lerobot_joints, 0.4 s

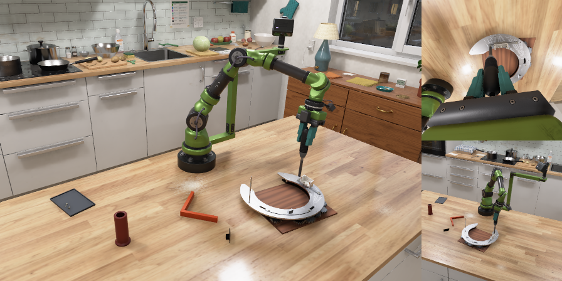R joints -47 27 -21 80 -27 95 89, 394 214 213, 0 -16 -99, 100 -2 0, 30. Camera 1101 -796 747, -71 56 -42, 61 79 3
{"j1.pos": -46.6, "j2.pos": 26.7, "j3.pos": -20.8, "j4.pos": 79.8, "j5.pos": -26.9, "j6.pos": 94.9, "j7.pos": 89.4, "grip.pos": 32}

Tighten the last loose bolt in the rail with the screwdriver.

{"j1.pos": -46.6, "j2.pos": 27.2, "j3.pos": -20.7, "j4.pos": 80.3, "j5.pos": -26.2, "j6.pos": 93.6, "j7.pos": 90.1, "grip.pos": 0}
